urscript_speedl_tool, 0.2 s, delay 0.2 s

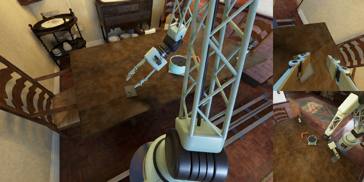R -23 545 510, -70 62 -34, -71 -63 31, 60. Base. Camera 670, 0 79 61, 100 0 0

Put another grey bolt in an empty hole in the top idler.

speedl(in_tool([-0.027, -0.046, -0.023, -0.45, 0.07, 1.10]), a=5)
rq_move(168)
set_base([0.000, 0.000, 0.00])
